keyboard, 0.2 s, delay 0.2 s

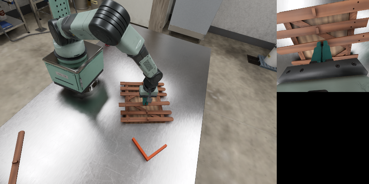R 127 705 537, 0 100 0, -99 0 -13, 7. Camera 773, 9 75 65, 99 -12 0

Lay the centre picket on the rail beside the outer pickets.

> d1 f8 w1 x7
